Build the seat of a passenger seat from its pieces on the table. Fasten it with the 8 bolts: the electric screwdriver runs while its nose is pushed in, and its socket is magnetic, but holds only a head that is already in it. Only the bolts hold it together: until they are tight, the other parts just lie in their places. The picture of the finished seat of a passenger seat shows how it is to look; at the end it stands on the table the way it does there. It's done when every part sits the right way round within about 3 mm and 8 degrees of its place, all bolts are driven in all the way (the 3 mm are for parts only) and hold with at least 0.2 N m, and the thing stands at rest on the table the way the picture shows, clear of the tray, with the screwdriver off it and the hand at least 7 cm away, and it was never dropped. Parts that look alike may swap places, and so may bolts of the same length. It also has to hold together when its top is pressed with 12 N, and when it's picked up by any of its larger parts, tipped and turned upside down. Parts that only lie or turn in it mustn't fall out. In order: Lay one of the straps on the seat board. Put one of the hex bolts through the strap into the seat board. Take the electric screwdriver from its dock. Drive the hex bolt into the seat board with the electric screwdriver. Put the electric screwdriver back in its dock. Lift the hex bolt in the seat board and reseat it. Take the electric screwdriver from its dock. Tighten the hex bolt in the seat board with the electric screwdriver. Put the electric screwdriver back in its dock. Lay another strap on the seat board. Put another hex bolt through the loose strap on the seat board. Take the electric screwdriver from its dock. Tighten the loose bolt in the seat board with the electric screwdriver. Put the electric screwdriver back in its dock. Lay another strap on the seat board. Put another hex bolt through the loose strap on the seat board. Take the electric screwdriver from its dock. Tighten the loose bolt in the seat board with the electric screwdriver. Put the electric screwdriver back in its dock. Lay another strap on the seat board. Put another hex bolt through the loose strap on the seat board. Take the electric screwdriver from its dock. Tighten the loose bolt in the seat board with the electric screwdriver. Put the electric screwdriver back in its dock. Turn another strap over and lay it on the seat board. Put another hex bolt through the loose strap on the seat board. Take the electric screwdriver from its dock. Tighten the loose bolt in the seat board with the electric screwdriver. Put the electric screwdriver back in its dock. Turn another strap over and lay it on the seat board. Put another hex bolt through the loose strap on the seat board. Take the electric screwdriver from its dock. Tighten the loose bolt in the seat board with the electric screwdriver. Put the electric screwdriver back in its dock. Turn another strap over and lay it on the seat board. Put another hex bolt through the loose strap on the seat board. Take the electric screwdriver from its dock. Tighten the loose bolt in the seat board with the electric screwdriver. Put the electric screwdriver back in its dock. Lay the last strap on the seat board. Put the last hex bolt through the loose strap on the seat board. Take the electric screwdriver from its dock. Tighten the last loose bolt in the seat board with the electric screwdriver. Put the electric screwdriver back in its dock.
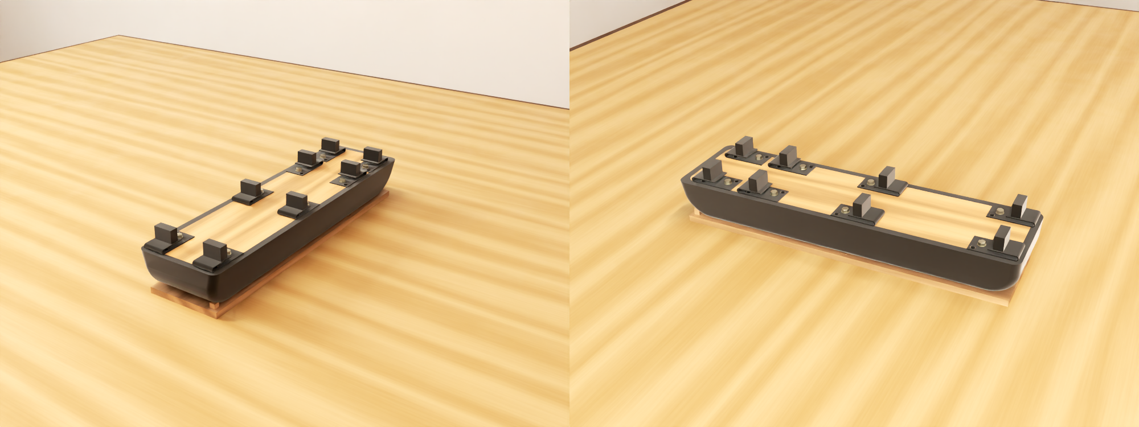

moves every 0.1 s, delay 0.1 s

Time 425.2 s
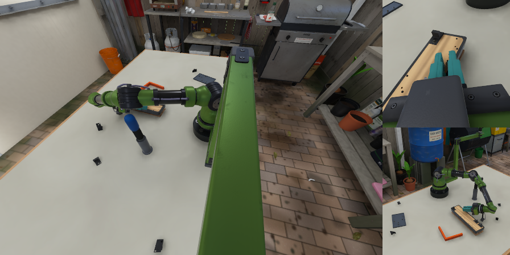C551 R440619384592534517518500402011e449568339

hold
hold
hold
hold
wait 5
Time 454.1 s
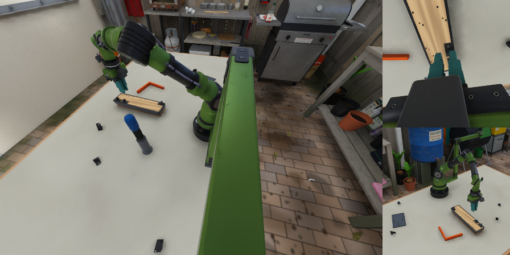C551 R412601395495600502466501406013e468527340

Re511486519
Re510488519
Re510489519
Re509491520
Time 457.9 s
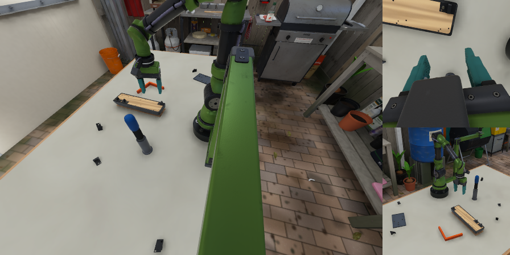C551 R457589375494600500599506514064e529502356

R515494479501467499500
R513494479501467500500
R512495478501467500500
R511495476501467500500
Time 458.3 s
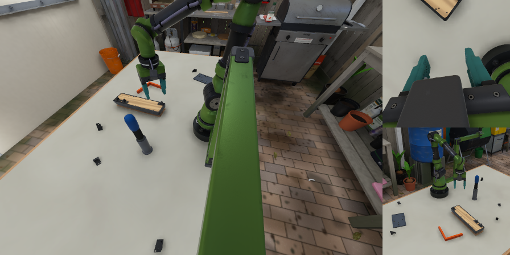C551 R462587367495600500583505555064e536502357

R509495473501467500500
R507496471501468500500
R505497470501468500500
R504498469501467500500
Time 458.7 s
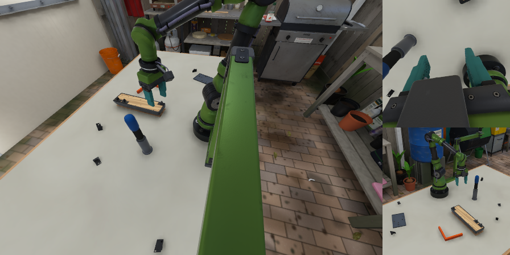C551 R466585355495600499547503588064e542504359

R504499469501467500500
R503499469501467501500
R501501468501468501500
R498502470501471500500
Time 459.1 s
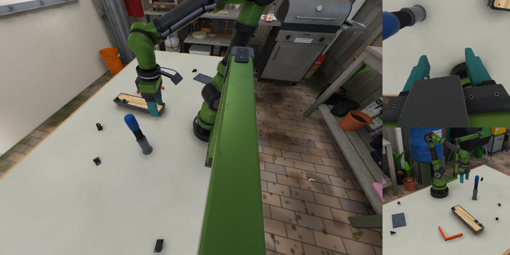C551 R467585341495600499498501600064e542504361

R494503473501475500500
R490505478500480500500
R485509483500488500500
R481511487500495501500
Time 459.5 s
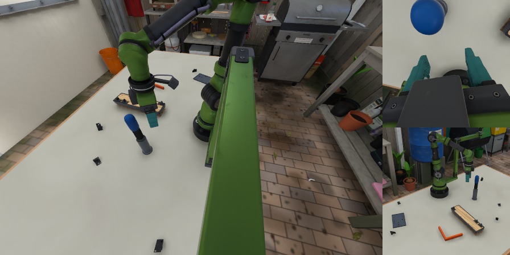C551 R462587329495600499463499593064e532502359

R479510488
R478509489499500500500
R478509490
R481507492
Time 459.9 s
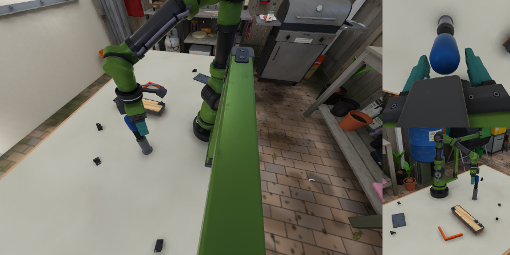C551 R454591325495600498462500592064e523501355

R485504494
R490502497500500501460
R496501499500500500460
R499500500500500500460
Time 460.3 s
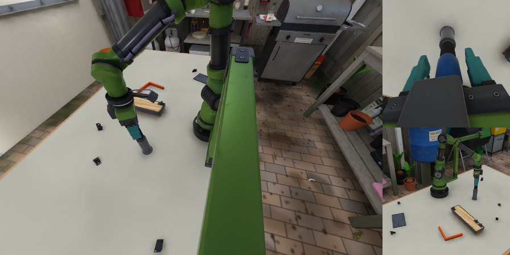C551 R449593323495600498462500592064e516502351

hold
R500500500500500500460
R500500500500500500460
R500500500500500500465
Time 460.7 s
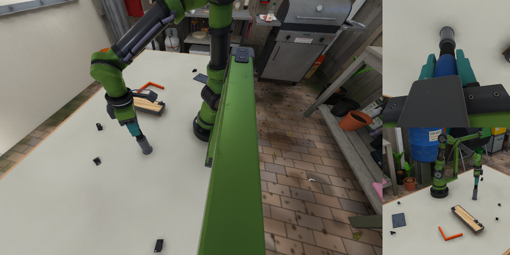C551 R448593323495600499462499592034e516502351

hold
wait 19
R501496499
R500491499
R500481499
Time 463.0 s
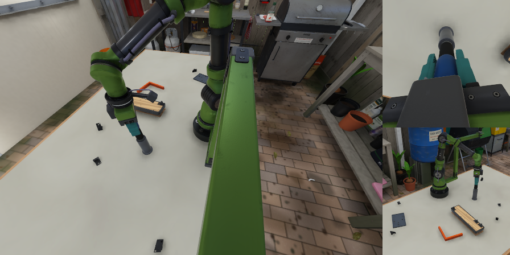C551 R448592323495600499462499592034e516502351

R499471501
R500464502
R501463502
R500462501
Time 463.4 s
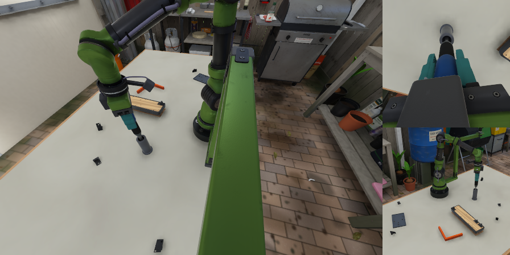C551 R448581324495600498462500592034e520501353

R498462501
R494470508
R489482517
R484492528
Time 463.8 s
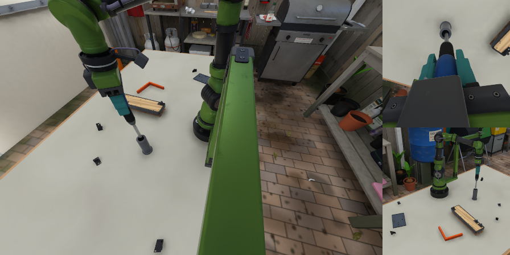C551 R448566325495600498462500592034e523501354

R479497538
R475500544
R472502547
R471502547
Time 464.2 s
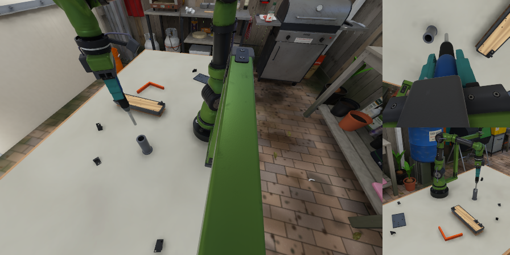C551 R438564343495600498462500592034e516502354

R470502546
R471504545
R473506544
R475509544e469509500
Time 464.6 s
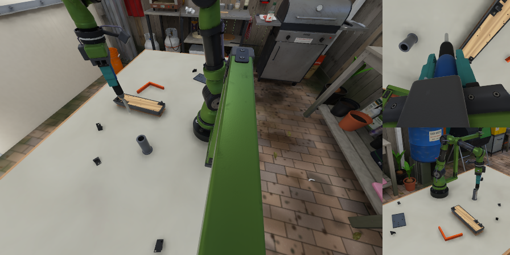C551 R426566361496600498462500592034e506503354

R476512544501500501500
R475512543
R475511543
R478510536
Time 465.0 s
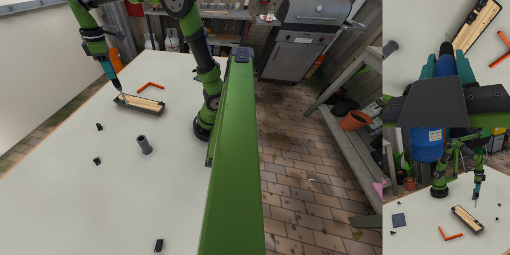C551 R415571383495600499462499592034e488510357

R483509527
R489508515
R495508506
R498505501
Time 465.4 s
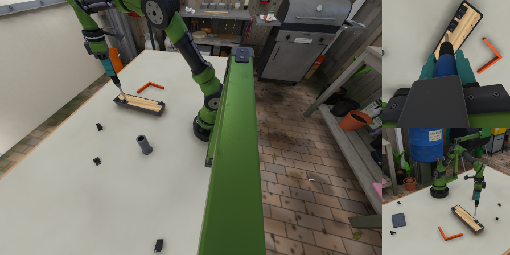C551 R408576393495600499462499592034e481514360

hold
hold
hold
hold
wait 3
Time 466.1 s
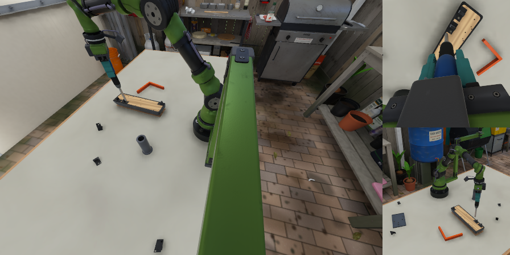C551 R408577393495600499462499592034e481514360

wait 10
R499500501
R497502504
R495504506
R495505506
R496505504
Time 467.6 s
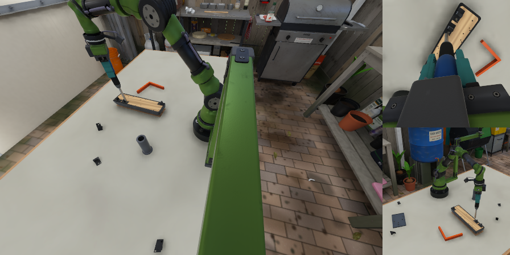C551 R407578395495600499462499592034e480516361

R498504503
R500503501
R500503500
R500502500
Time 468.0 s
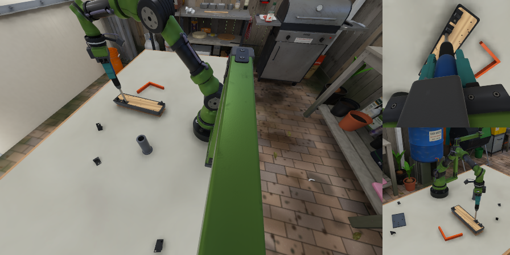C551 R406580396495600499462499592034e478517362

hold
hold
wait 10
R500500500
R500501500
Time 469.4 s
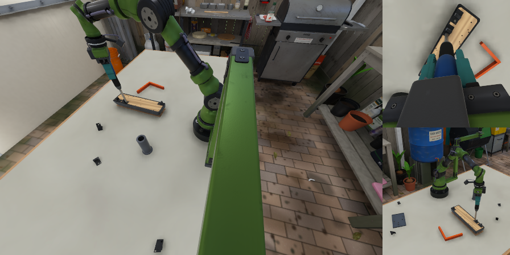C551 R406581396495600499462499592034e478517362

R500502500
hold
R500500500
hold
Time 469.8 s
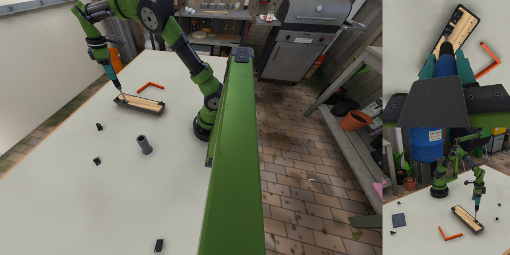C551 R406582396495600499462499592034e478517362

hold
hold
hold
hold
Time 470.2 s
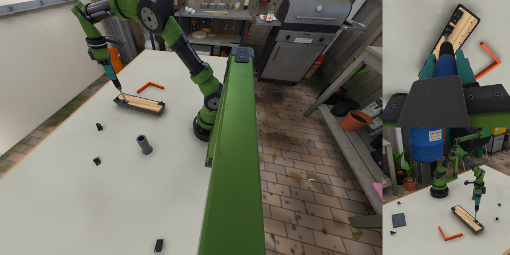C551 R406582396495600499462499592034e478517362

hold
R500500500
R500501500
R500502500
R501504500
R501505500
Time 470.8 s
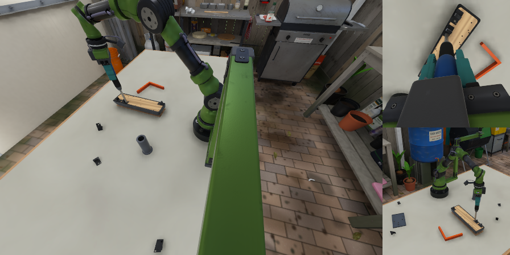C551 R406582396495600499462499592034e478517362

R500505500
R500506500
hold
hold
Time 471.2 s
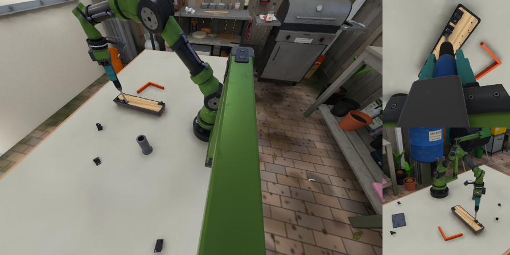C551 R406583396495600499462499592034e478517362

hold
hold
hold
hold
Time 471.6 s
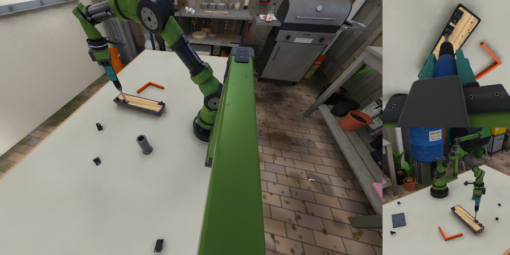C551 R406583396495600499462499592034e478517362

hold
hold
hold
hold
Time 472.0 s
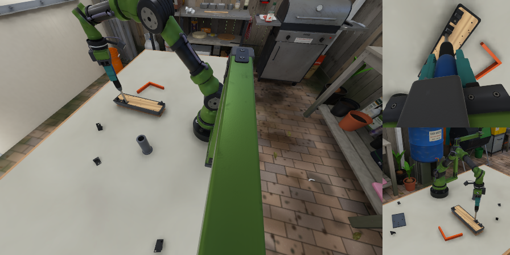C551 R406583396495600499462499592034e478517362

hold
hold
R501504500
hold
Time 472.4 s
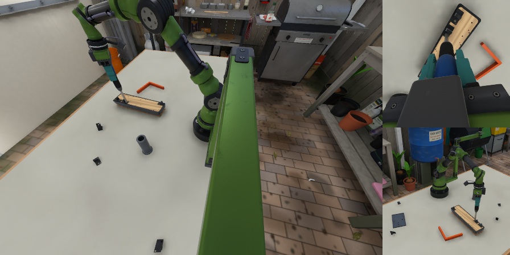C551 R406583396495600499462499592034e478517362

R500504500
hold
R500505500
hold
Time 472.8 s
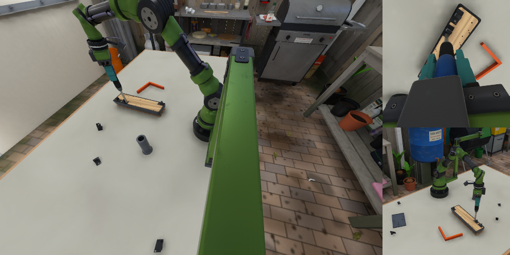C551 R406583396495600499462499592034e478517362

hold
hold
hold
R500505500
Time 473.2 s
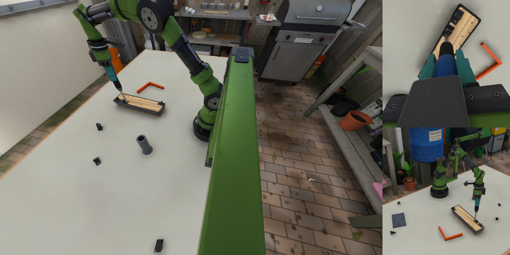C551 R406583396495600499462499592034e478517362

hold
hold
hold
hold
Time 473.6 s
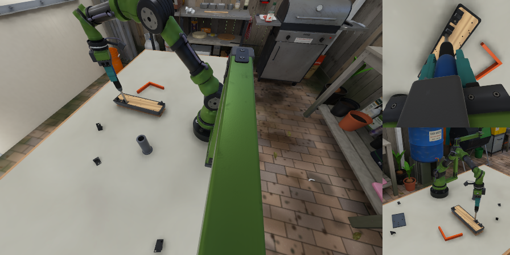C551 R406584396495600499462499592034e478517362

hold
hold
hold
hold
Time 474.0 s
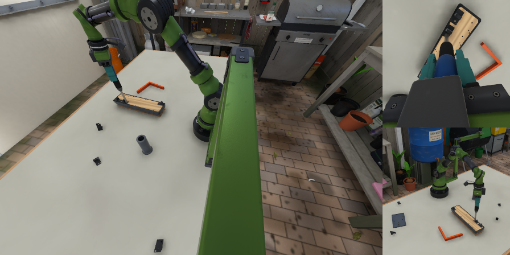C551 R406584396495600499462499592034e478517362

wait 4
R500502499
R500499499
R503499499500500502500
R507500499500500505500
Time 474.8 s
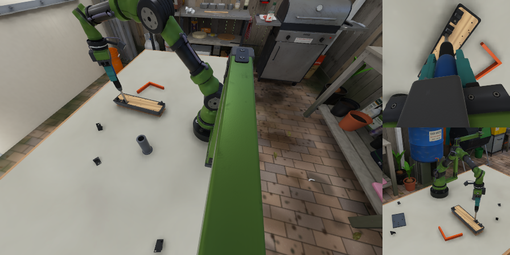C551 R406583396495600499462499592034e478517362

R511501498501500508500
R513501498501500509500
R513501499500500510500
R513502499500500509500
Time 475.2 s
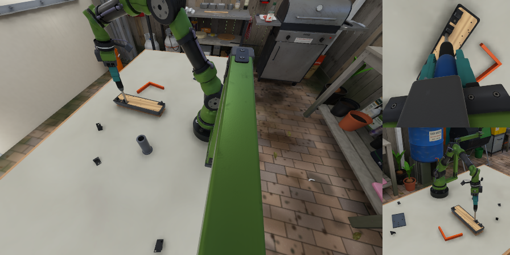C551 R410583395484599501462493592034e487511360

R513503499500500509500
R513503499500500509500
R514504499500500509500
R515505499500500509500
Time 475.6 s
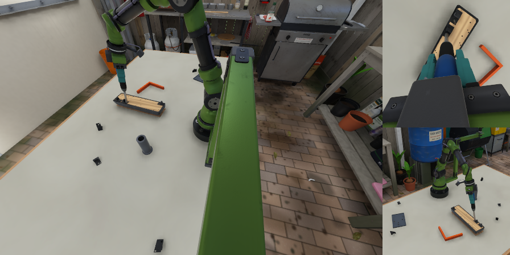C551 R416584395469595501464487592034e499506359

R513504499500500508500
R510503499500499506500
R507501500500499503500
R504499499499500501500
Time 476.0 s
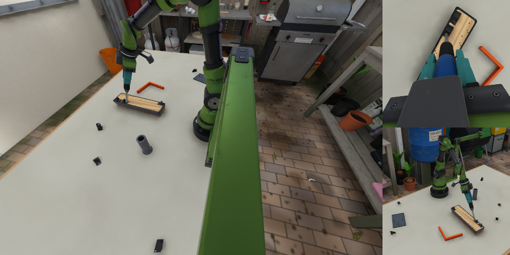C551 R422586395456590502466481592034e509503359

R503495500
R504492500
R505487499
R507483497501500500500
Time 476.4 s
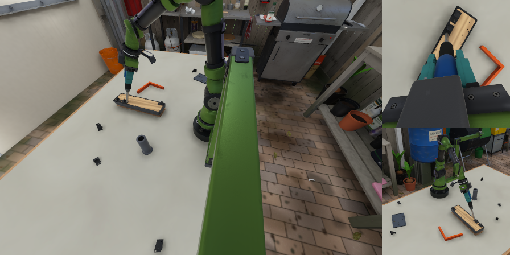C551 R424584395455589501466481592034e513502359

R508483489500500498500
R508485479500500497500
R511485469500500495500
R515485460499500493500
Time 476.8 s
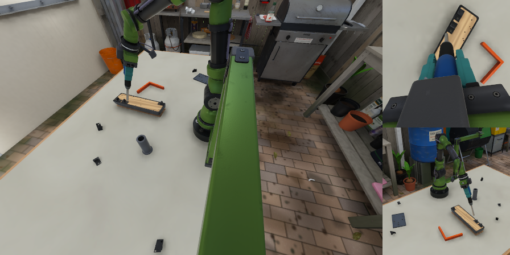C551 R427577388458591502465482592034e520501357

R516485456499500493500
R515486455499500493500
R515487455499500492500
R515488455499499492500
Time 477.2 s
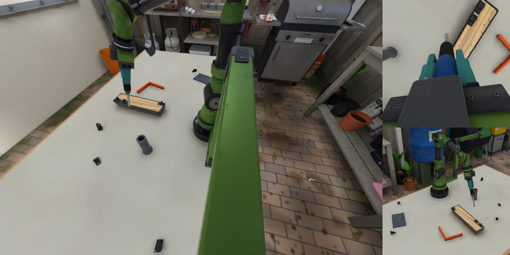C551 R433572371467594501464486592034e526501356

R514490457499499493500
R513491459499500494500
R513493459499500494500
R513494459499500493500
